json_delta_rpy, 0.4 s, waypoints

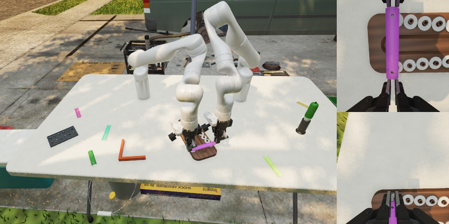R 561 -9 59, -2 3 -100, -92 -39 0, 7. L 501 130 58, 1 -3 -100, -92 -39 0, 7. Camera 1208 -29 790, -78 -9 -62, -9 100 -3

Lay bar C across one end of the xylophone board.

{"right": {"position": {"x": -6.7, "y": -4.4, "z": -6.5}, "rotation": {"roll": 0.5, "pitch": 0.2, "yaw": 0.9}, "grip": 0.10}, "left": {"position": {"x": -7.5, "y": -9.8, "z": -4.6}, "rotation": {"roll": -0.5, "pitch": -0.1, "yaw": 0.4}, "grip": 0.10}}
